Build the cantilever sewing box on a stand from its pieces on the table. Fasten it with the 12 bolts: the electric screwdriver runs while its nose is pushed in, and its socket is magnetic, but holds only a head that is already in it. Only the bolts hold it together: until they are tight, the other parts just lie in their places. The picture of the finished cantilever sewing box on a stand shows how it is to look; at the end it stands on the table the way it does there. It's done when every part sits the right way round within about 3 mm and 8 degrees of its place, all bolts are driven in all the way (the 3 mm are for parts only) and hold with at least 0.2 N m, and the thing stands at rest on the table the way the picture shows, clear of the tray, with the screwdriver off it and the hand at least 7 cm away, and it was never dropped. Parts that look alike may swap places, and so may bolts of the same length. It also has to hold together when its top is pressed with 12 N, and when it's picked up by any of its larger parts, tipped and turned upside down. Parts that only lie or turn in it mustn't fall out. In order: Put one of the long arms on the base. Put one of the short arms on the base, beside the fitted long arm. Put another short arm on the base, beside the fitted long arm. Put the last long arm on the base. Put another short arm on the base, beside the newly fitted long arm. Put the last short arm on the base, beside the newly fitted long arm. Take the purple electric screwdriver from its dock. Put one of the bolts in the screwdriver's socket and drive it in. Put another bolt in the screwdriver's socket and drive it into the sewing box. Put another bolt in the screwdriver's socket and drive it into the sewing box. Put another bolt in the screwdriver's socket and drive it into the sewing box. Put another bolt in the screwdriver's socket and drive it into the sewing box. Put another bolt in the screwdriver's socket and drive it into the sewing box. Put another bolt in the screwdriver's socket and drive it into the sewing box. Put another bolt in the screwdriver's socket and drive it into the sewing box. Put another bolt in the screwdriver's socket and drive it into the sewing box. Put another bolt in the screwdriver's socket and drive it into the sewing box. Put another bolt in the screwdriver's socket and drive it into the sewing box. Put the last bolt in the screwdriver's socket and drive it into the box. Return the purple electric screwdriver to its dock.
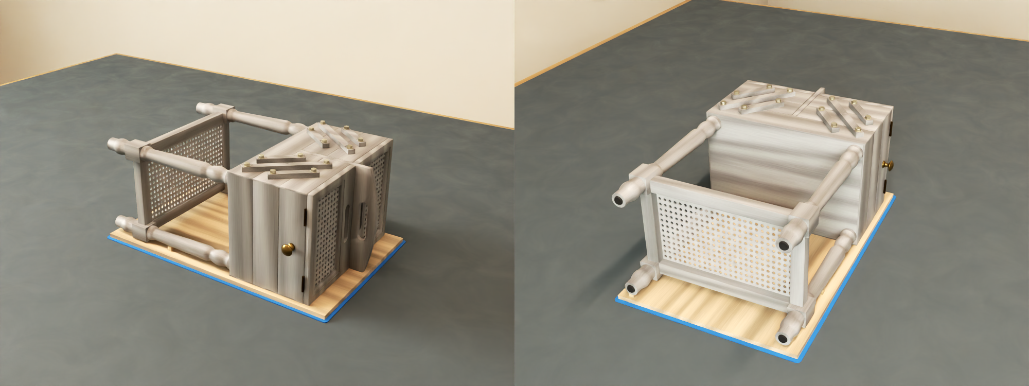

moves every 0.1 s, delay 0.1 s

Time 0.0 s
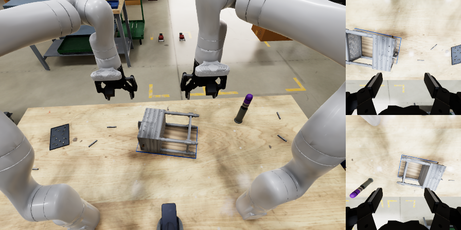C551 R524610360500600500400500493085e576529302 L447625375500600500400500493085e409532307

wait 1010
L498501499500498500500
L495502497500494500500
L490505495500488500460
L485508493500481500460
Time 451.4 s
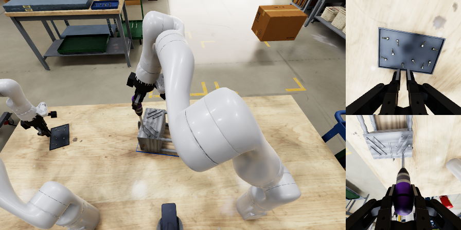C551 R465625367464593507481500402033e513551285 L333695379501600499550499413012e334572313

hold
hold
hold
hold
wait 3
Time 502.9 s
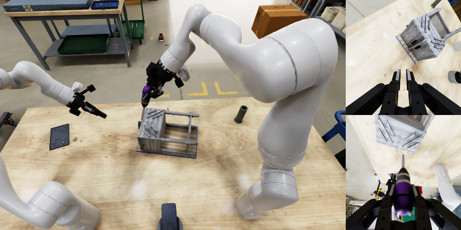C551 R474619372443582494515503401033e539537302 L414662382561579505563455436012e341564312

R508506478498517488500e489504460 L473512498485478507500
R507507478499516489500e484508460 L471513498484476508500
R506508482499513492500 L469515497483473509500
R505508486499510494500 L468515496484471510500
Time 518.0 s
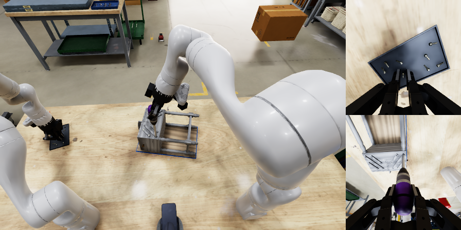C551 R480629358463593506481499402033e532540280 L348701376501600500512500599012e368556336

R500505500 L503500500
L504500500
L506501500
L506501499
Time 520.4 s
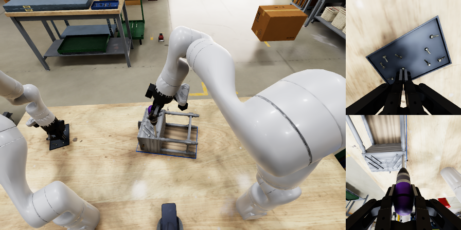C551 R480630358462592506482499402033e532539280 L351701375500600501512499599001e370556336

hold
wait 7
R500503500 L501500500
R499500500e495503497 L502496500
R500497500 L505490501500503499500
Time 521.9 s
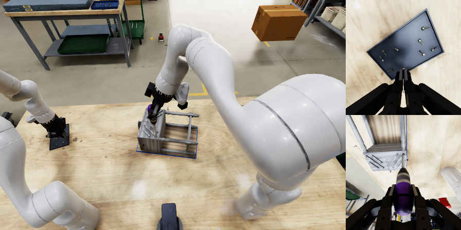C551 R480627358463592507481500402033e532540278 L355695376503600501523499597001e370553332

R500491499 L534483504503530491500
R499494500 L536485505504530490500e483501484
L533487505506530490500
L532488503507530490500
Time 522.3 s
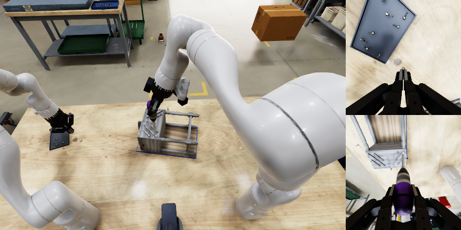C551 R480623358463593507481500402033e533539278 L368687378516599502560489579001e366550325

L533488501508530490500
L534487501509530490500
L536486501510530490500
L537484503511530490500
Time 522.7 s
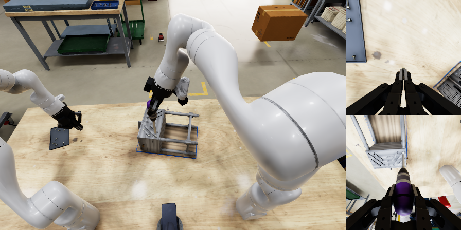C551 R480623358463593507481500402033e533539278 L382682379530595503586472543001e359552319

L538483504513531490500
L539483505515532490500
L540484504517532490500e474518494
L540485504518531489500
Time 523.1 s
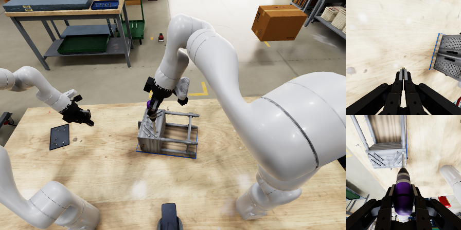C551 R480623358463592507481500402033e533539278 L398675380544590503590456495001e352555316

L541485504519531489500
L543484504521530490500
L542484504522529490500
L540484504523529490500
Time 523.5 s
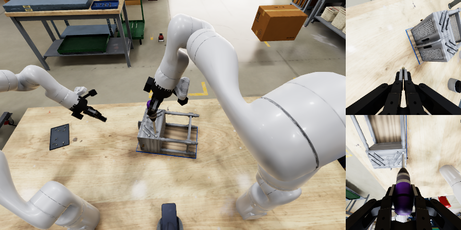C551 R480623358463592507481500402033e533539278 L416668382558581504569454444001e342565316

L539484504525528490500
L540483503526527490500
L537484503524524490500
L532487503521520492500
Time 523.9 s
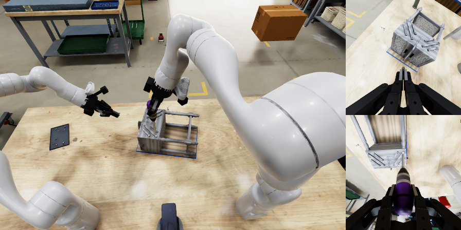C551 R480623358463593507481500402033e533539278 L433661384570571505532475409001e333578320

L524491503517514494500
L517493502512509496500
L508495502506505497500
L503498500
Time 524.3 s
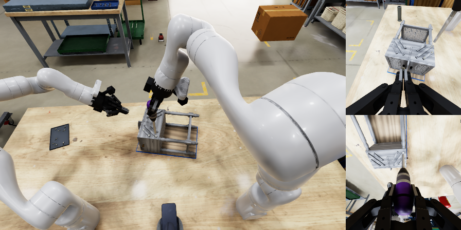C551 R480623358463593507481500402033e533539278 L444657386578563505508498400001e329588325

hold
hold
hold
hold
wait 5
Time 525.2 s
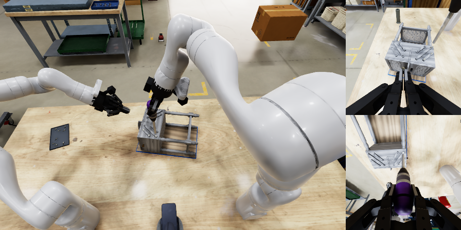C551 R480623358463593507481500402033e533539278 L444656385578562504506499400001e329590326

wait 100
R500498503500499502500
R500497507500497504500
R500495514500494508500e517490522
R499494520500491512500e526487533
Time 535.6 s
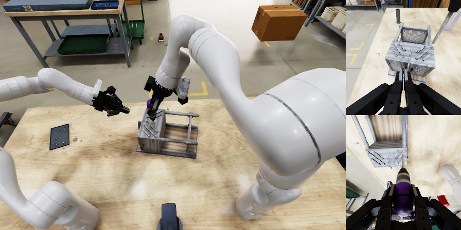C551 R480622359460591506483499401033e534538280 L444656386578562504506499400001e329590326

R498492524501491515500e527488538
R498492524502491516500e520493536
R497491524502491516500e512497534
R498492524502491515500e505501536
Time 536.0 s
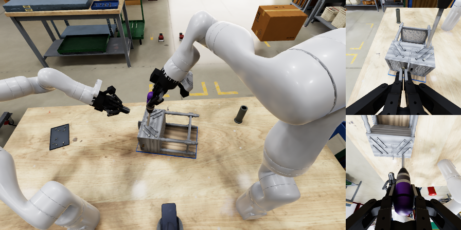C551 R479620369443582501497498400033e543534295 L444656385578562504506499400001e329589325

R498493524502491515500e501504537
R498494524502491516500e499507539
R497494524503491517500e499509542
R496496522503493515500
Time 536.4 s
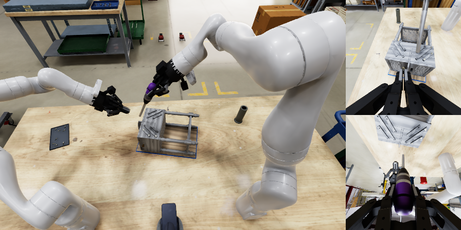C551 R478618378427568494510502401033e543536310 L444656385578562504506499400001e329589325

R495499518502494513500
R494502511501496509500
R494505506
R495503501
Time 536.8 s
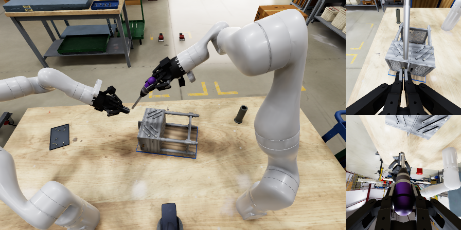C551 R476618386417554488519508402033e541541324 L444656385578562504506499400001e329589325

R498502500501500501500
hold
R500499500
hold
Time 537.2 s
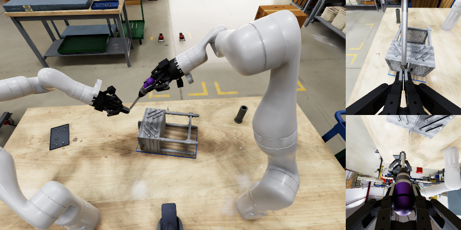C551 R474619386416553489519509402033e540541325 L444656386578562504506499400001e329590326

R500499500
hold
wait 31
R500501500
R499504500
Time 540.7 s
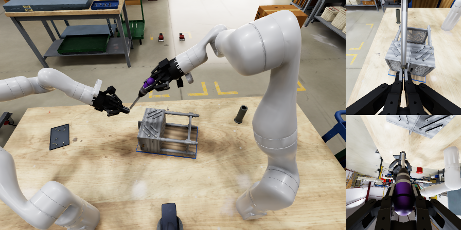C551 R474619386416553489519509402033e540541325 L444656385578562504506499400001e329590326

R498506501
R498505501
R498503501
R498502500
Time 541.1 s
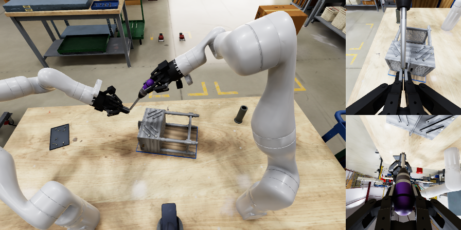C551 R473621387416553488519509402033e539542326 L444656385578562504506499400001e329590326

R498502499
hold
hold
hold
hold
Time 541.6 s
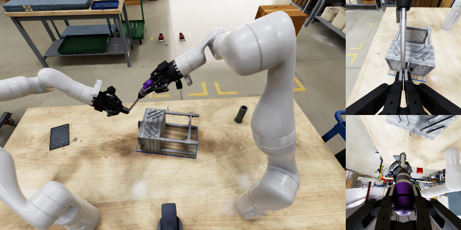C551 R473621387416553489519509402033e539542326 L444657385578562504506499400001e329590325

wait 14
R500500499
R501499499
hold
R500499500
R499500500
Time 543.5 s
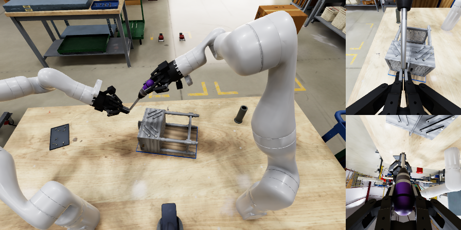C551 R473621386416553489519509402033e539542326 L444656385578562504506499400001e329590326

R498501500
R498502499
R497502499
hold
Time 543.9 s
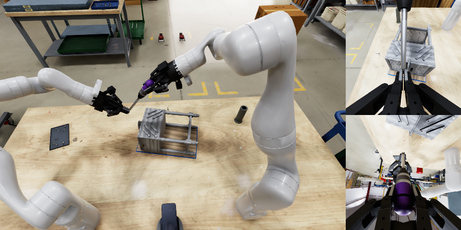C551 R473621386416553489519509402033e539542326 L444657385578562504506499400001e329590326

L501498500
R499501499
hold
hold
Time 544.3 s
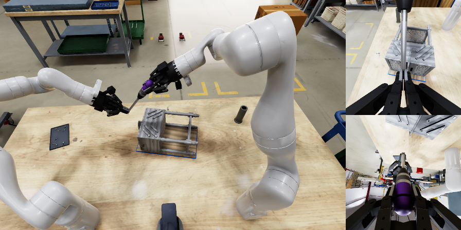C551 R473622386416553489519509402033e539542326 L444657385578562504506499400001e329589325

hold
R499501499
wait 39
L501499501501500499514
L501499501501500499506
L501499500500500500500
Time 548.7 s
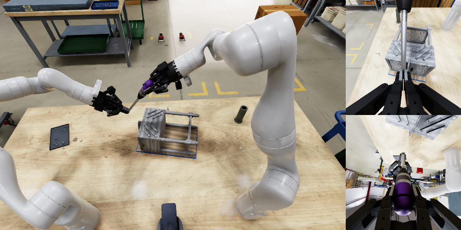C551 R473622386416553489519509402033e539542326 L444657386579562505506499400002e329590325

hold
hold
hold
hold
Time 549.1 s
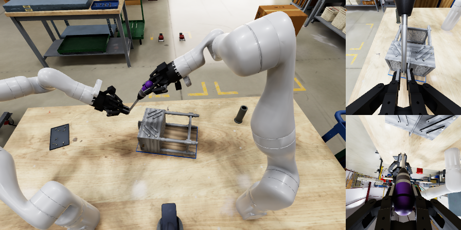C551 R472622386416553489519509402033e539542326 L444656386578562504506499400012e329589326

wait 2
L498499500
R500499500499500500500 L496497500
L491494500
L486493499499499501500e495499489
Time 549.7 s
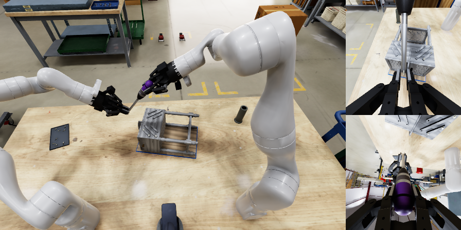C551 R472622386416553489519509402033e539542326 L444656385578562504506499400012e328589325

R501498500 L477495497495496503500
R502497500500500499500 L471499495491493505500
R502495498500502496500 L464506494487489507500
R500495495499504492500 L461513493484486509500
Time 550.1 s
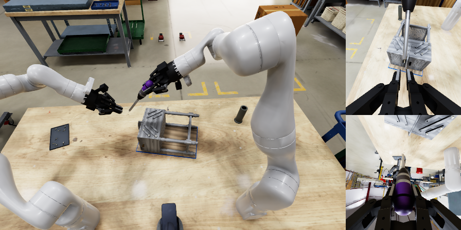C551 R473622386416554488519508402033e539542326 L434654384575565505512493401012e327586318

R498496491498506489500e498492472 L461516492484484511500
R496497490497508486500e491495468 L464516490486485510500
R494497489497509485500e486497466 L466515490487486510500
R493498490498509484500e482501467 L468514492488486509500
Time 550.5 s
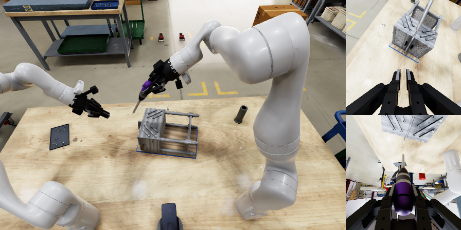C551 R472620383425566493511502401033e538539315 L418660381565576504535475410012e332574311

R492500490499509484500e477505468 L472512493490486509500
R491501489498510484500e471510470 L472513493490486509500
R491503488498511483500e463517469 L467515493489484510500
R491506487499512483500e456524469 L459518492488480512500
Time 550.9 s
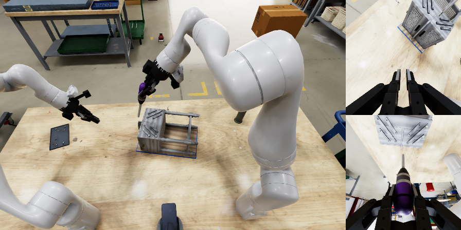C551 R469620378442581500497498400033e528541302 L405666377554584504557467424012e337565307

R492509488500510485500 L454519491488477514500
R494510492500507489500 L452520491488475514500
R498508498500504494500 L452521491490474514500
R499507499 L453522491491474514500
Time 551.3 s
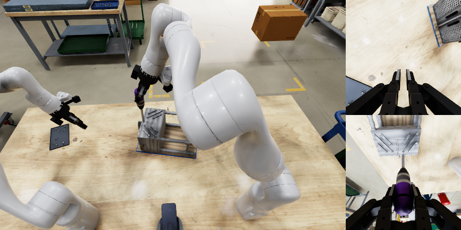C551 R466623374461592507482500402033e515549292 L387674374537593503583469454012e346557306

R499504500 L454523491492474515500
L453524491494474515500e517492513
L458523491496476514500
L462522492497479513500
